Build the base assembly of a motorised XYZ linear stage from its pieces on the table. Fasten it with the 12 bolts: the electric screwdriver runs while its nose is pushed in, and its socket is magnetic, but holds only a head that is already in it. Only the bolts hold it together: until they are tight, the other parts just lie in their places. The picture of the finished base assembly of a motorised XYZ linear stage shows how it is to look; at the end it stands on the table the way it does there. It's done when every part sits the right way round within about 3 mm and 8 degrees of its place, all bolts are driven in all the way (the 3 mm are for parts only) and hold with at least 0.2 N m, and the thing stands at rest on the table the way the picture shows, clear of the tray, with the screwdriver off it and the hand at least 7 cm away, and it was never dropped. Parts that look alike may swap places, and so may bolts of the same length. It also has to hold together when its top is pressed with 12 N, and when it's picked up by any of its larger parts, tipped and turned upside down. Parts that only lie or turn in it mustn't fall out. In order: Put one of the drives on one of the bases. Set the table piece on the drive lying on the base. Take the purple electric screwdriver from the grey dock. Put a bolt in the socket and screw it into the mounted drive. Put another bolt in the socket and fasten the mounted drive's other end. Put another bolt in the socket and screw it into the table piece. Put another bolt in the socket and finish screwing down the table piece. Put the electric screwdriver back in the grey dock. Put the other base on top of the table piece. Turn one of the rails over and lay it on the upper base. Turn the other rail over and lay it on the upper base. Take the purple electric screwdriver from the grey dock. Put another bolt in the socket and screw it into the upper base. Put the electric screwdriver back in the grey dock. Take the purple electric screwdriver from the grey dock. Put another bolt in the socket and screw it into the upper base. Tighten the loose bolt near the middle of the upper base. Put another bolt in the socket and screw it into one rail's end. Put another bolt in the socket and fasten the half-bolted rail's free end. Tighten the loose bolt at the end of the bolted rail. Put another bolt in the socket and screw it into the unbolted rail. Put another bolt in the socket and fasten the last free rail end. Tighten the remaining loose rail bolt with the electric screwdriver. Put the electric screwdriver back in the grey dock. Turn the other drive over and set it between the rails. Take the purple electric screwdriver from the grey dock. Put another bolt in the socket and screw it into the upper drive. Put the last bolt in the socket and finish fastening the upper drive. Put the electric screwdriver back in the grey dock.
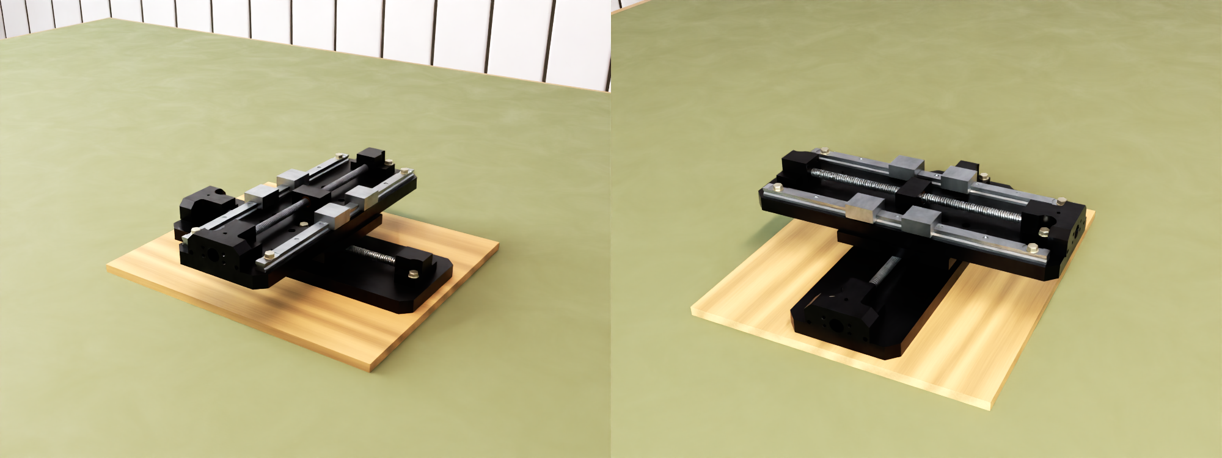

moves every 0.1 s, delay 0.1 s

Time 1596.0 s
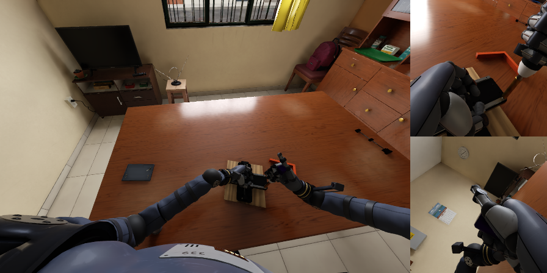C550 R555616304406473481483490598000t565597578i521533575m505529566r489528561l473535569e631575248 L552655311572562467459500409003t517466606i518440608m506457574r490460566l479461560e440632261 E509550

hold
hold
hold
hold
hold
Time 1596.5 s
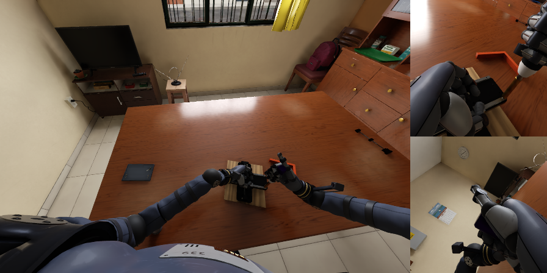C550 R555616304406473481483490598000t565597578i521533575m505529566r489528561l473535569e631575248 L552655311572562467459500409003t517466606i518440608m506457574r490460566l479461560e440632261 E509550

hold
hold
hold
hold
hold
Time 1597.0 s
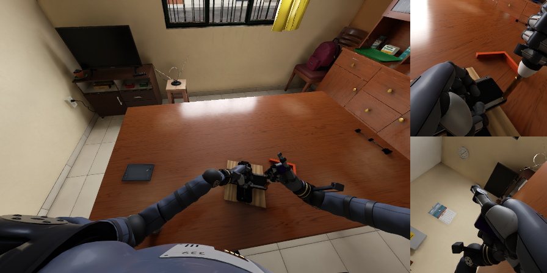C550 R555616304406473481483490598000t565597578i521533575m505529566r489528561l473535569e631575248 L552655311572562467459500409003t517466606i518440608m506457574r490460566l479461560e440632261 E509550

hold
R500500501
hold
R500500501
R500501502
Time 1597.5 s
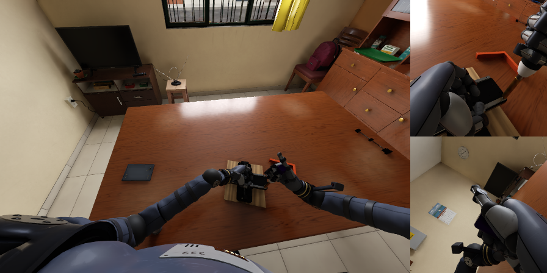C550 R555616304406473481483490598000t565597578i521533575m505529566r489528561l473535569e631575248 L552655311572562467459500409003t517466606i518440608m506457574r490460566l479461560e440632261 E509550

Re499499504
R501500501
R501500501
hold
hold
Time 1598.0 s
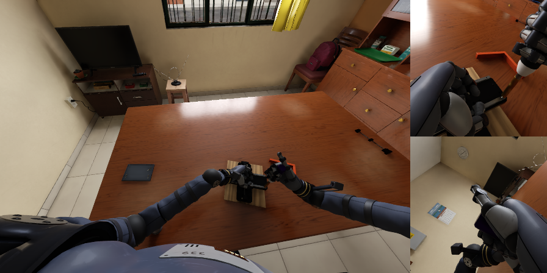C550 R555616305405474481483490598000t565597578i521533575m505529566r489528561l473535569e631574249 L552655311572561467459500409003t517466606i518440608m506457574r490460566l479461560e440632261 E509550

Rr500502495
hold
hold
hold
hold
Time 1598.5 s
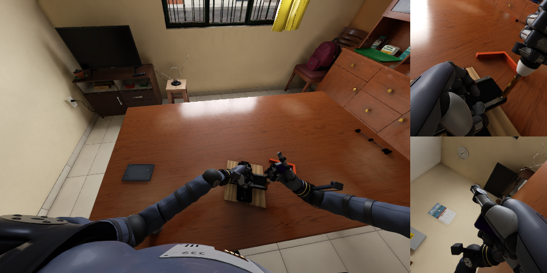C550 R555616305406473481483490598000t566597578i521533575m505529566r489528560l473535569e631574249 L552655311572562467459500409003t517466606i518440608m506457574r490460566l479461560e440632261 E509550

hold
hold
hold
hold
hold
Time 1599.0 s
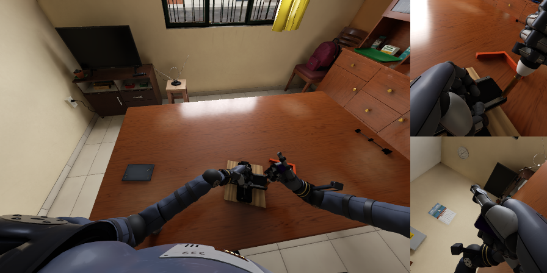C550 R555616305406473481483490598000t566597578i521533575m505529566r489527560l473535569e631574249 L552655311572562467459500409003t517466606i518440608m506457574r490460566l479461560e440632261 E509550

hold
hold
hold
hold
hold
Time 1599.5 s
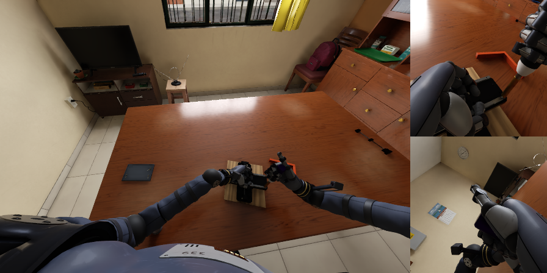C550 R555616305406473481483490598000t566597578i521533575m505529566r489527560l473535569e631574249 L552655311572562467459500409003t517466606i518440608m506457574r490460566l479461560e440632261 E509550

Rm500502494
hold
hold
hold
hold
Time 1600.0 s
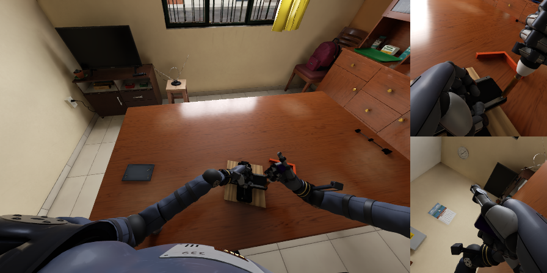C550 R555616305406473481483490598000t566597578i521533575m505529566r489527560l473535569e631574249 L552655311572562467459500409003t517466606i518440608m506457574r490460566l479461560e440632261 E509550

hold
hold
hold
hold
hold
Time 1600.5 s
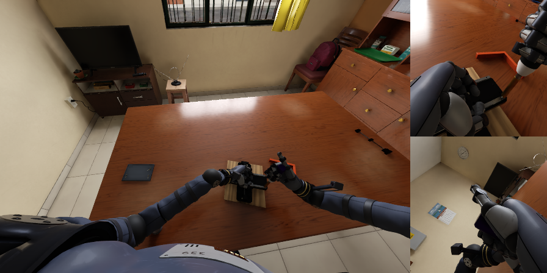C550 R555616305406473481483490598000t566597578i521533575m505529566r489527560l473535569e631574249 L552655311572562467459500409003t517466606i518440608m506457574r490460566l479461560e440632261 E509550

hold
hold
hold
hold
hold
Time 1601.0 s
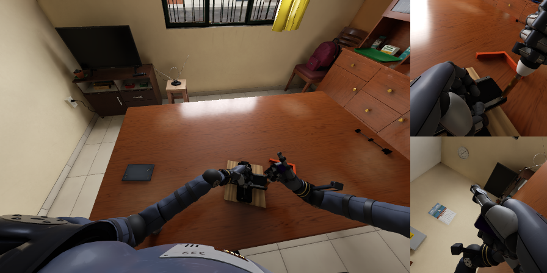C550 R555616305406473481483490598000t566597578i521533575m505529566r489527560l473535569e631575249 L552655311572562467459500409003t517466606i518440608m506457574r490460566l479461560e440632261 E509550

hold
hold
hold
hold
hold
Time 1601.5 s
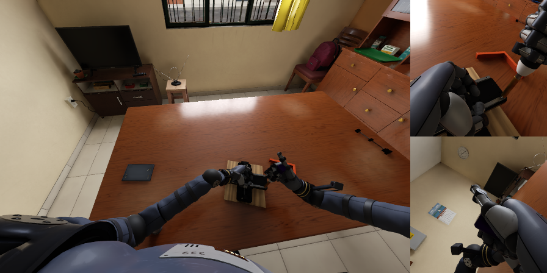C550 R555616305406473481483490598000t566596578i521533575m505529566r489527560l473535569e631574249 L552655311572562467459500409003t517466606i518440608m506457574r490460566l479461560e440632261 E509550

hold
hold
hold
hold
hold
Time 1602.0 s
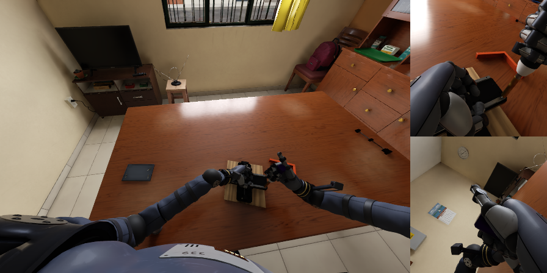C550 R555616305406473481483490598000t566596578i521533575m505529566r489527560l473535569e631574249 L552655311572562467459500409003t517466606i518440608m506457574r490460566l479461560e440632261 E509550

R500500499
R500500498
R501500497
hold
R501500498
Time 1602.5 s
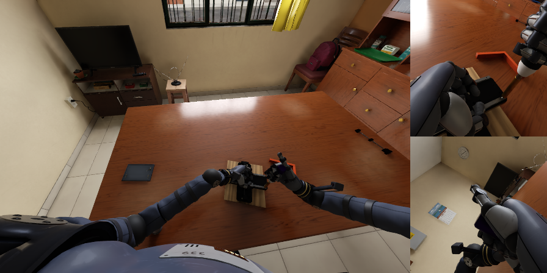C550 R555616304406473481483490598000t566596578i521533575m505529566r489527560l473535569e631574248 L552655311572562467459500409003t517466606i518440608m506457574r490460566l479461560e440632261 E509550

hold
hold
R499500500
R498500500
R497500500
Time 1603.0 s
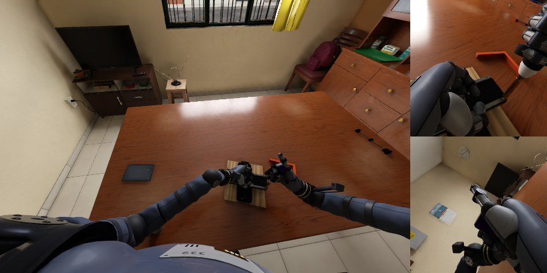C550 R555616304406473480483490598000t566596578i521533575m505529566r489527560l473535569e631574248 L552655311572562467459500409003t517466606i518440608m506457574r490460566l479461560e440632261 E509550

hold
R498500500
R500500499
R501499499
R502499499
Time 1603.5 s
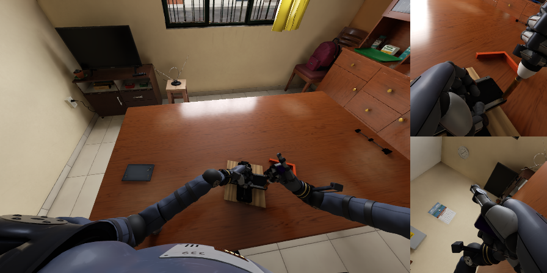C550 R554617304405474480483490598000t566596578i521533575m505529566r489527560l473535569e631574248 L552655311572562467459500409003t517466606i518440608m506457574r490460566l479461560e440632261 E509550

R503499499
hold
R501499498
R499500499
R498500499
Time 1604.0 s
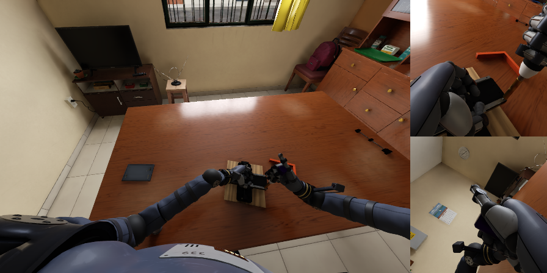C550 R555616303406473480483490598000t566596578i521533575m505529566r489527560l473535569e631574248 L552655311572561467459500409003t517466606i518440608m506457574r490460566l479461560e440632261 E509550

hold
hold
hold
hold
hold
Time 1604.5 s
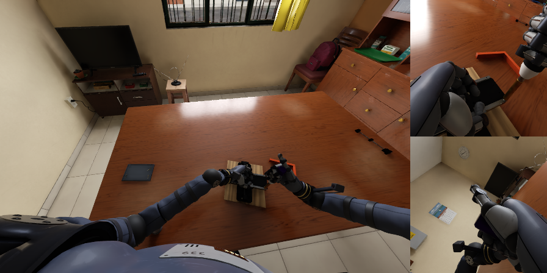C550 R554616303406473480483490598000t566596578i521533575m505529566r489527560l473535569e631574248 L552655311572562467459500409003t517466606i518440608m506457574r490460566l479461560e440632261 E509550

hold
hold
hold
hold
hold
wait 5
